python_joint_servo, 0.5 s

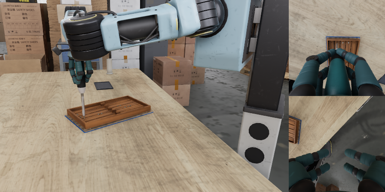R joints 77 79 -59 117 -84 107 -51, 395 -340 278, 0 0 -100, 1 -100 0, 30, tips 19 -23 109, 19 23 109, -19 23 109, -19 -23 109. L joints 72 50 -69 99 -100 99 25, 490 232 181, -1 0 -100, 93 -36 -1, 0, tips 21 6 129, 19 -9 131, -19 -4 129, -19 8 131. Torso joints 684. Base. Camera -132 851 411, 47 -82 -32, -86 -50 2
right.servo_j([1.340, 1.374, -1.034, 2.050, -1.466, 1.866, -0.896])
right.gripper.move(0.030)
right.move_thumb(0.019, -0.023, 0.109)
right.move_index(0.019, 0.023, 0.109)
right.move_middle(-0.019, 0.023, 0.109)
right.move_ring(-0.019, -0.023, 0.109)
left.servo_j([1.256, 0.878, -1.200, 1.729, -1.743, 1.727, 0.433])
left.gripper.move(0.000)
left.move_thumb(0.021, 0.006, 0.129)
left.move_index(0.019, -0.009, 0.131)
left.move_middle(-0.019, -0.004, 0.129)
left.move_ring(-0.019, 0.008, 0.131)
torso.move(0.684)
base.move(0.000, 0.000, 0.000)

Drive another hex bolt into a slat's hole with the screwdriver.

right.servo_j([1.339, 1.375, -1.034, 2.051, -1.466, 1.865, -0.897])
left.servo_j([1.250, 0.878, -1.202, 1.729, -1.749, 1.720, 0.433])
left.move_thumb(0.018, -0.001, 0.126)
left.move_index(0.019, 0.008, 0.122)
left.move_middle(-0.019, 0.008, 0.122)
left.move_ring(-0.019, -0.009, 0.122)
